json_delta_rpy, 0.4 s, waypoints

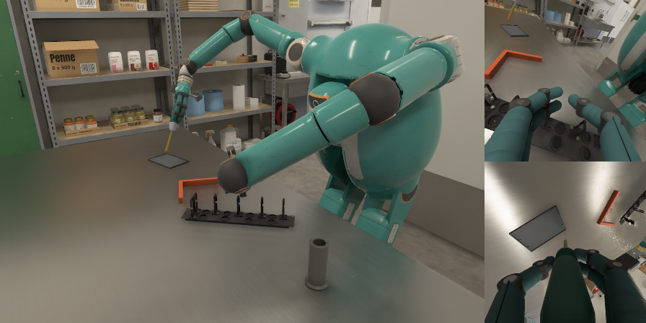R 414 -549 926, 47 40 -79, 0 89 45, 26, tips 0 -22 145, 12 20 146, -12 22 146. L 438 -8 864, -53 -71 -47, -85 48 23, 8, tips 0 13 146, 12 -12 147, -12 -13 147. Base. Camera 889 732 1259, -48 -80 -36, -85 52 -2

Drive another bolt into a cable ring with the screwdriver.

{"right": {"position": {"x": -29.8, "y": -10.6, "z": -24.8}, "rotation": {"roll": 20.6, "pitch": 7.4, "yaw": -19.0}, "grip": 0.09, "thumb": {"thumb_x": 0.0, "thumb_y": 26.3, "thumb_z": -11.2}, "index": {"index_x": 0.0, "index_y": -20.5, "index_z": -8.0}, "middle": {"middle_x": 0.0, "middle_y": -22.5, "middle_z": -8.7}}, "left": {"position": {"x": -0.2, "y": 0.5, "z": 0.1}, "grip": 0.07, "thumb": {"thumb_x": 0.0, "thumb_y": 0.1, "thumb_z": 0.0}, "index": {"index_x": 0.0, "index_y": -0.1, "index_z": 0.3}, "middle": {"middle_x": 0.0, "middle_y": 0.2, "middle_z": -0.1}}, "base": {"forward": 0.0, "left": 0.1, "turn_left": 0.0}}
